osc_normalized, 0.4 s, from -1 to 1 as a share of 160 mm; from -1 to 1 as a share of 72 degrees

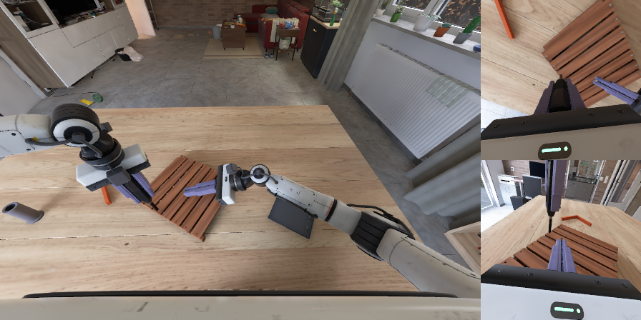R 420 179 80, -3 94 -33, 100 3 -1, 2. L 376 290 140, -1 0 -100, 57 -82 0, 29. Base. Head 0 50. Camera 146 -1 579, 64 0 -77, 0 -100 0

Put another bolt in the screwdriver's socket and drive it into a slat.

[-0.003, 0.177, -0.144, 0.000, 0.000, 0.000, 1.00, 0.000, 0.001, -0.004, 0.000, 0.000, 0.000, 1.00, 0.000, 0.000, 0.000, 0.000, 0.000]
